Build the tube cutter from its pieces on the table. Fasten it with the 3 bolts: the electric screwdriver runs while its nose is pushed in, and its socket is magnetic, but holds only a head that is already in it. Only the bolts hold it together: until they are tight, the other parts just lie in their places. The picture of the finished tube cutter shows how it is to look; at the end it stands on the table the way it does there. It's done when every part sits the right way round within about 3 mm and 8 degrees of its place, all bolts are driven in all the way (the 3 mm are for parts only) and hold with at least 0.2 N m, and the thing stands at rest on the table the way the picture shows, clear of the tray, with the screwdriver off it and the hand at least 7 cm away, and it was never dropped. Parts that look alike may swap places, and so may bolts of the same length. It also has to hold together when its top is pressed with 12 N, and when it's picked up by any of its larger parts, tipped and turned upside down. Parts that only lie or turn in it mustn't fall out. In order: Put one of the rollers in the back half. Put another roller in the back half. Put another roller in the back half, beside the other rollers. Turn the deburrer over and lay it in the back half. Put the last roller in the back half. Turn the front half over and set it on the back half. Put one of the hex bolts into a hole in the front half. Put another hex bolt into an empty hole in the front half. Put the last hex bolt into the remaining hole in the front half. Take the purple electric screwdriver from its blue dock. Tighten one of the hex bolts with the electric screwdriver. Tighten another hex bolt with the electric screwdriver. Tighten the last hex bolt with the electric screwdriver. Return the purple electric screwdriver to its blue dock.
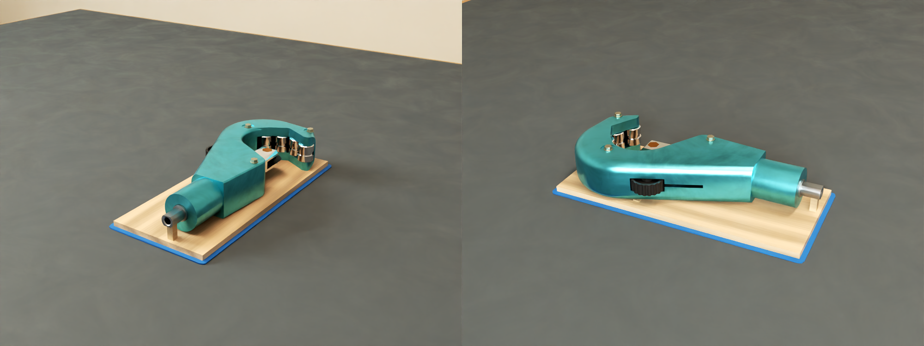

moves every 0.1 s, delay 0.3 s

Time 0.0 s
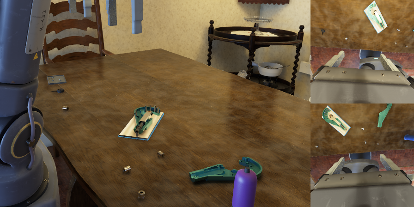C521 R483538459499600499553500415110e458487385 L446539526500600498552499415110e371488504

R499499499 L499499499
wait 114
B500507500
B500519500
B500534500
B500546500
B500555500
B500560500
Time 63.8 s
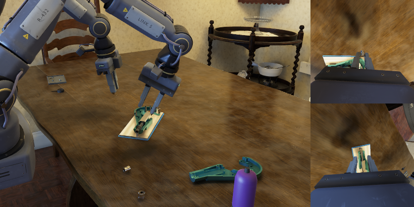C521 R496604494461592510413460528030e454508474 L470607546523597509522486597014e400497526

R487510444471511504500 L530516496490496478500
R487512447471511503500 L516520498493498485500
R488516452471510502500 L506519498496499491500
R490520460474508501500 L501514499
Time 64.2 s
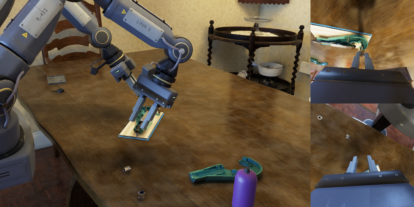C521 R489607468452585479424472559030e452513481 L493611543562578496510497599014e405505546

R493523472480505500500 L499508499
R496524484486503500500
R498520493492502500500
R498514498
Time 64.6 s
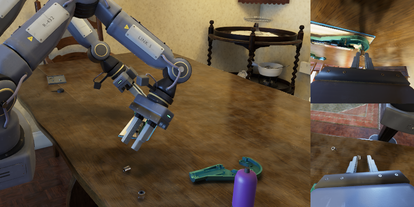C521 R485614453447574458432493573030e455522488 L495617543568573494509500600014e407511555

R498507499
hold
hold
hold
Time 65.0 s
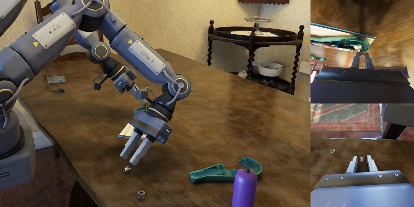C521 R484621450445569453434500575030e458531493 L494617543568573494509500600014e407512555

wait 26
L500500499
L501501498500501499500
L501502498
L500503498
L499504498
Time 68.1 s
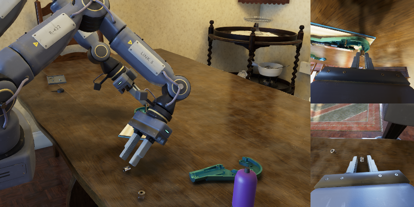C521 R484622450445569453434500575030e458531492 L495617543568573494509500600014e408512556

L499505498
R500500500 L499506498500500500500
L499505498
L500506499
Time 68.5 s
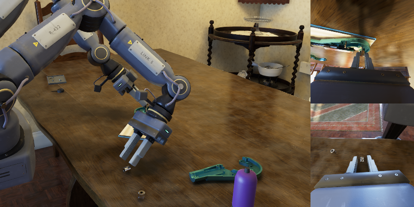C521 R484621450445569453434500575030e458531492 L495619543569572494509500600014e408514556

L500507499
hold
L500503499
hold
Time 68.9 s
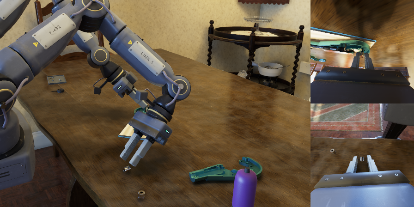C521 R485622450445569453434500575030e458531492 L495621542569572494509500600014e409514557

hold
hold
L500500499500500500514
L500500499500500500507
hold
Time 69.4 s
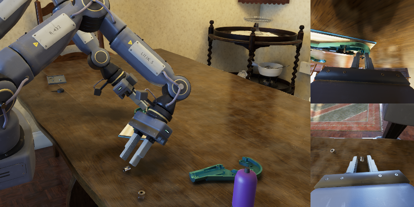C521 R485622450445569453434500575030e458531492 L495622542569572494509500600014e410515557

hold
hold
hold
hold
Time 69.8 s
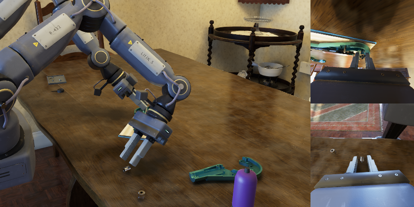C521 R485622450445569453434500575030e458531492 L495622542569572494509500600021e410515557

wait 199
R499500499500499500500
R498503498500498500500
R498505498500497500500
R498505498500497499500
R498505498
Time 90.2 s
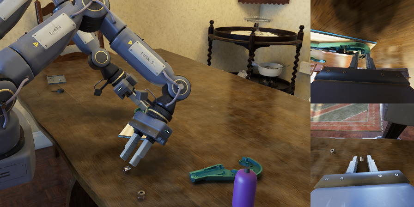C521 R485622450446569452434500575030e458532493 L495622542569572494509500600021e410516557

R498505499500499500500
R499505500
R499504500
R499504499
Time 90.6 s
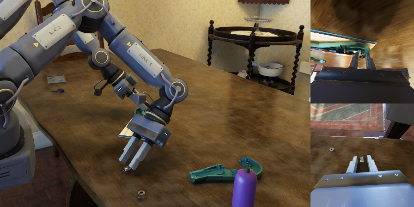C521 R484624450448569450431500573030e457532494 L495622542569572494509500600021e410516557

R499505499
R500505500
R500504501
R499499500
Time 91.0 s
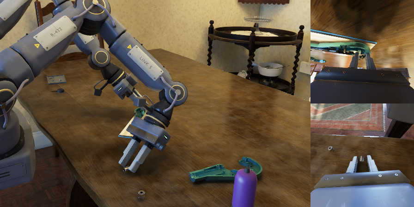C521 R484626450448569450431500572030e458534494 L495622542569572494509500600021e410516557

hold
hold
hold
hold
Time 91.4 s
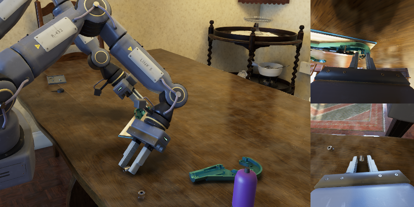C521 R484627449447569450431500572030e458535494 L495622542569572494509500600021e410516557

hold
hold
hold
hold
hold
R500500500
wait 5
R500499500
R501499501501500500470
hold
hold
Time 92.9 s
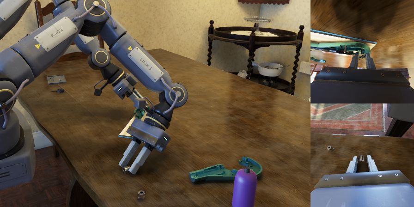C521 R484627450447569450431500572030e458534494 L495622542569572494509500600021e410516557

hold
hold
hold
hold
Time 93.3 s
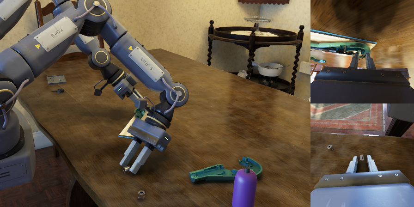C521 R484627450447569451431499572025e459534494 L495622542569572494509500600021e410516557

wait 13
R499497500 L499497500
R499492500 L499491499
R499485501502497500500 L497483500502502501521
R500479503508489503500 L493474503507508504500
R501476507514481506500 L485469509513516507500
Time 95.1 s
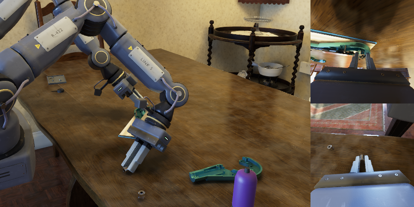C521 R484626450447569451431499572015e458533493 L495621542569572494509500600021e409515557

R502478512518475509500 L475472516517523509500
R503481516519472510500 L465480522519527511500
R503484520519470510500 L460487526519529511500
R503486521518469509500 L457491528518531511500
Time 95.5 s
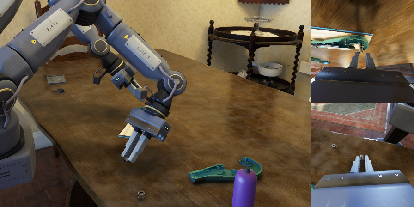C521 R485618452453574452419486557015e453522489 L491611545563578493525488596035e401505552

R503488522517468509500 L455493529517532512500
R503491523516468509500 L454494529515532512500
R505493524515467509500 L454495530513534512500e472500520
R505493525514466508500 L454497531512535512500
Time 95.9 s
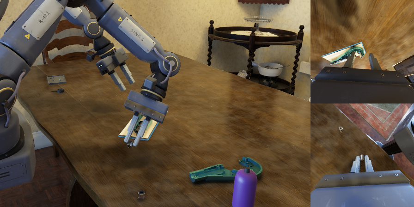C521 R487612460462580453408466517015e450514484 L477606555549587492561473575042e391501557

R505493525512466508500 L453499531510534511500
R505493524511466508500 L452500531508535511500
R505493525510465508500 L451502531506536512500
R504494525509465507500 L453503530504535511500
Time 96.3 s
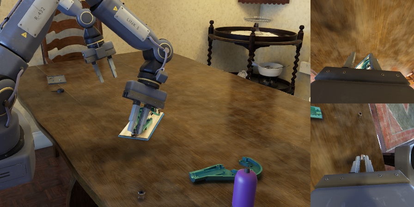C521 R489609470473586456417456465015e447507479 L458604568530595491591474532042e379500564

R504495526508463507500 L452505531503536511500
R504496526507463507500 L452506530501537511500
R505496527505463506500 L454509528499537511500
R504496526503463506500 L456511527498536511500e494511516
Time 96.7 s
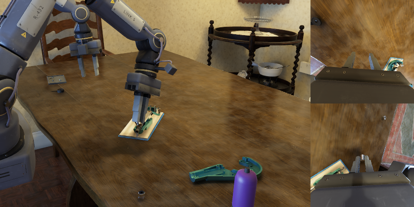C521 R491606482487590459456457421015e445504475 L436604582508599490596490475042e369501570

R504496525502463505500 L458513526496536511500
R505496524501464505500 L461514524495534511500
R505497524500464505500 L466518520493532510500
R505498524498463504500 L474521516493527509500
